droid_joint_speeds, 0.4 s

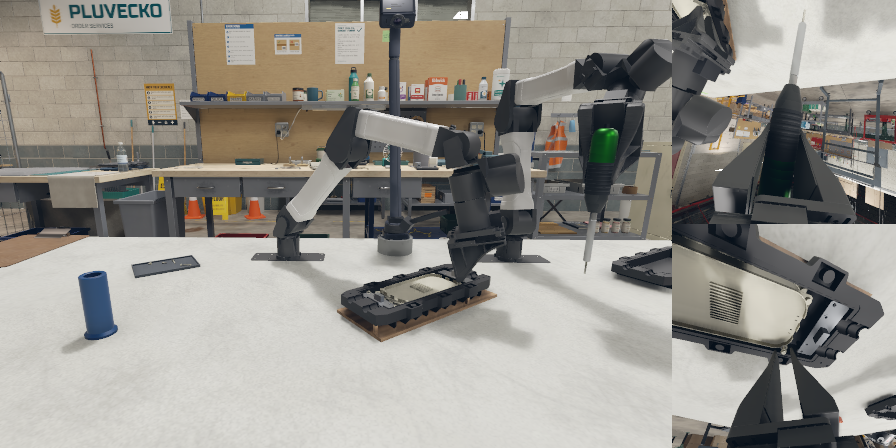R joints 54 43 59 64 86 -14, 334 82 56, 8 23 -97, -93 36 0, 17. L joints -12 -9 95 54 48 -39, 405 275 254, 61 -56 -57, 68 73 1, 35. Camera 1019 -143 312, -97 -3 -22, -3 100 0

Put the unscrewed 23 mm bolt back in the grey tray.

[0.00, -0.01, 0.02, 0.01, 0.41, 1.59, 0.78, 0.00, 0.00, 0.00, 0.00, 0.00, 0.00, 0.67]
